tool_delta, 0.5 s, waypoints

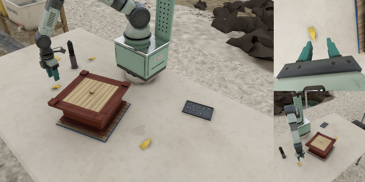R -464 721 987, 1 100 0, 78 -1 -62, 46. Camera 1583, 0 64 77, 100 0 0

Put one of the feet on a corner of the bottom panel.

R517470564500500477500
